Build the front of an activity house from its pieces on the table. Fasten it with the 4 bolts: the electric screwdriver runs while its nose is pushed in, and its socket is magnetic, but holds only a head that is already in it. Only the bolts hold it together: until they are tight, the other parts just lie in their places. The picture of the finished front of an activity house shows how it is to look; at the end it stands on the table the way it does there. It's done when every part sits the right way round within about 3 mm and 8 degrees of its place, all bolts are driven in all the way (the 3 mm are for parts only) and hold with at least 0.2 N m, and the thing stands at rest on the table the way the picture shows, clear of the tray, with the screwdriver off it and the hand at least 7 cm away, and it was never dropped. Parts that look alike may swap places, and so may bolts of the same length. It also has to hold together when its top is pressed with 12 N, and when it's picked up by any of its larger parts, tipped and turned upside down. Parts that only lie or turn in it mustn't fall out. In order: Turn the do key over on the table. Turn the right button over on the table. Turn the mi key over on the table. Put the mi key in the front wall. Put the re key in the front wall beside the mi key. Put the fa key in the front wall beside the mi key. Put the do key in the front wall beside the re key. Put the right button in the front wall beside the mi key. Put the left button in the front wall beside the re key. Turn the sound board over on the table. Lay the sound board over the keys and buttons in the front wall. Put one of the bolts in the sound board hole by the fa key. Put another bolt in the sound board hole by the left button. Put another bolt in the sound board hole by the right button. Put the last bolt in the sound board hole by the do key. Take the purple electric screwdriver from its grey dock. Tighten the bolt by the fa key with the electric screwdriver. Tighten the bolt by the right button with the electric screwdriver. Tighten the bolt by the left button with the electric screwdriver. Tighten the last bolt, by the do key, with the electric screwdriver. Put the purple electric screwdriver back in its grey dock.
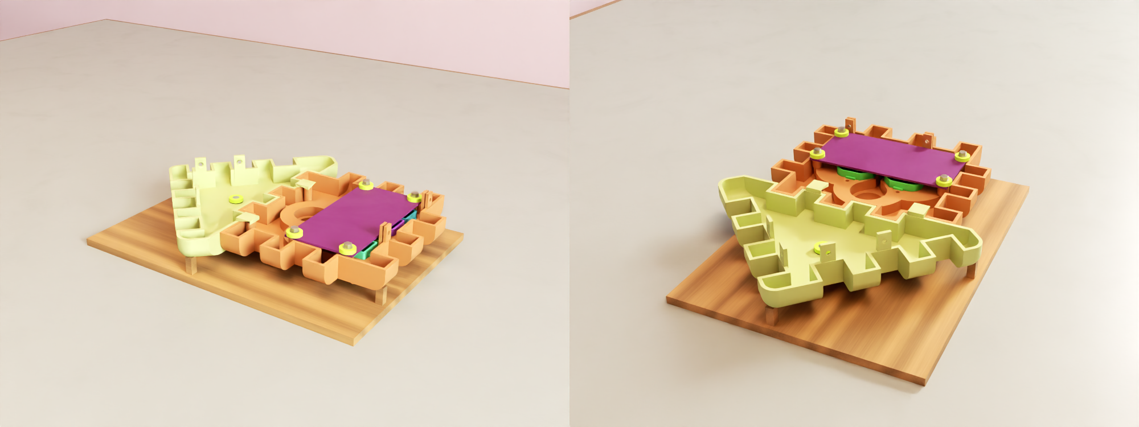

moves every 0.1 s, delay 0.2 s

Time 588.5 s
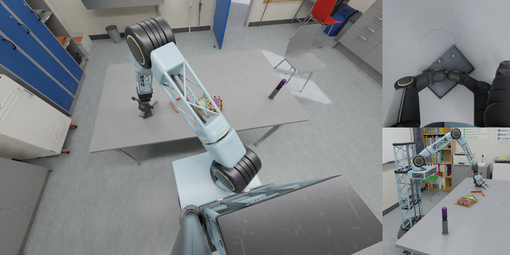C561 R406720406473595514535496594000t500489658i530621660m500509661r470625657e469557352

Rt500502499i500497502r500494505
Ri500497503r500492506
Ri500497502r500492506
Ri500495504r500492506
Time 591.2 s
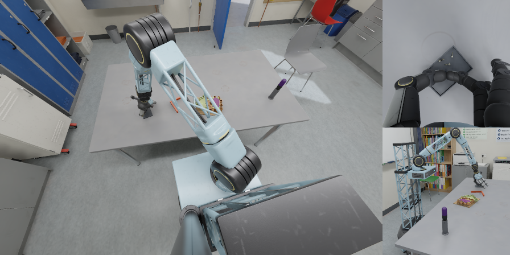C561 R406717406473595514535496594000t500489657i530608669m500508660r470609669e469554350

R506488498i500513490r500513490
R505489498
R504492499500499500500i500504497
R503495499
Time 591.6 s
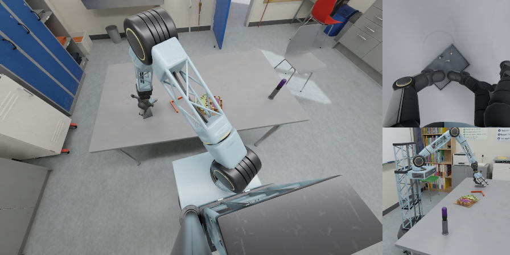C561 R408712406473595514535496594004t500485657i530623658m500513660r470624658e471550348

hold
hold
hold
hold
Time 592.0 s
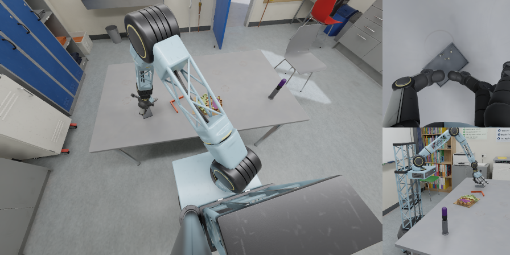C561 R409711405473595514534496594005t500485657i530625657m500513660r470624658e473549348

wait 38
R500500501500499500500
R500500501500497500500
R499500501501493499500
R498501501503486497500
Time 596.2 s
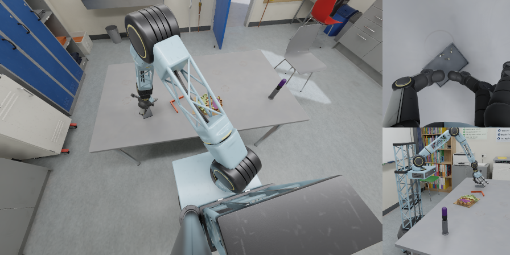C561 R409711406472595514532496595005t500485657i530625657m500513660r470624658e473550349

R497502502505479496500
R496502503506474495500
R495503504506471495500
R495504503506469495500
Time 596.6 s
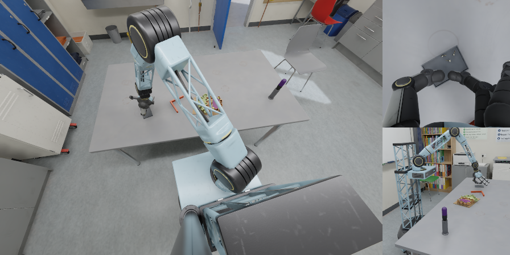C561 R407712406474596512503488599005t500485657i530625657m500513660r470624658e473551351

R495504503506469495500
R495503503506469495500
R495502503505469495500
R495503504505469495500
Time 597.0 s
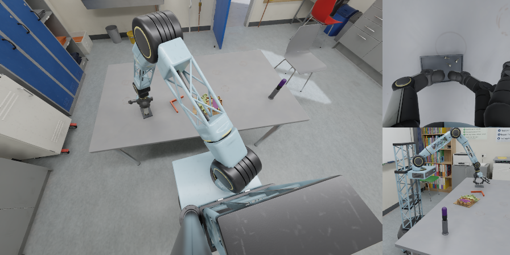C561 R405713408477597509456481588005t500485657i530625657m500513660r470624658e475555355

R495503504505469496500
R495504503505469496500
R496504503504471497500
R496503502503475497500
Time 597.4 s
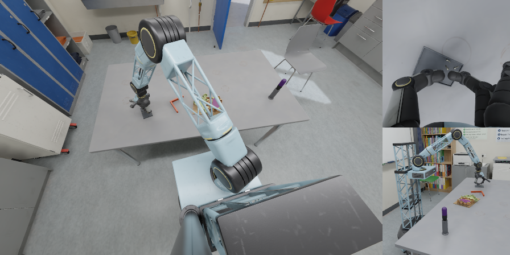C561 R403715409480598506419480556005t500485657i530625657m500513660r470624658e477559360

R496501503503481498500
R497501501502488499500
R498501500501493499500
hold
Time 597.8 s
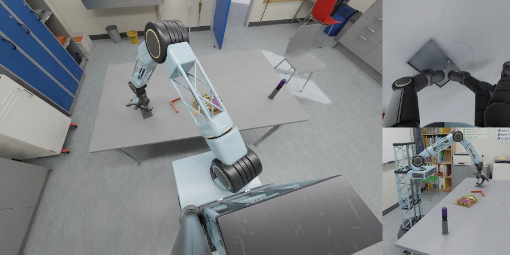C561 R401716410481598505406481528005t500485657i530625657m500513660r470624658e479562364

hold
hold
hold
hold
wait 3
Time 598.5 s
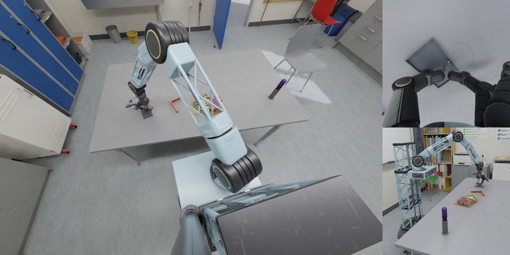C561 R401716410482598505405481526005t500485657i530625657m500513660r470624658e479562364

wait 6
R500502500500497500500
R500506499500493500500
R501507499500492500500
R500506500
R500504500
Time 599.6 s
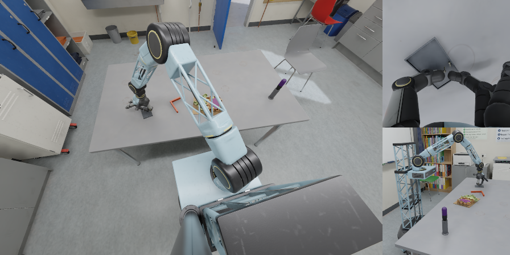C561 R401718409482598503403482518005t500485657i530625657m500513660r470624658e480564366

R500502500500499501500
hold
R501500500500500500500
hold
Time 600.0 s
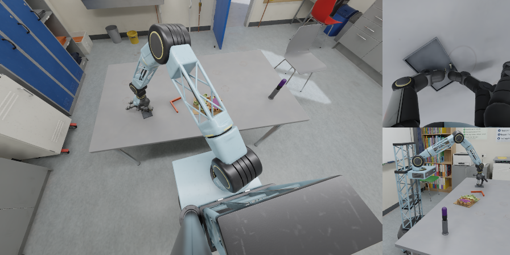C561 R401719410481598503403481516005t500485657i530625657m500513660r470624658e480565367

hold
hold
R500500500
R500501500
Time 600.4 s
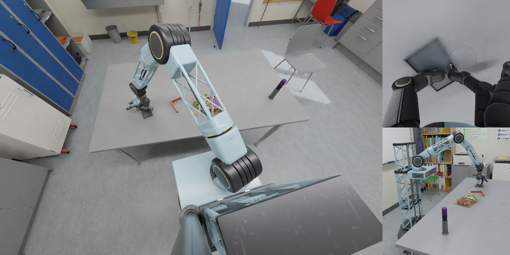C561 R401719410481598503403481517005t500485657i530625657m500513660r470624658e480565367

hold
R501501500
R501502500
R500502500
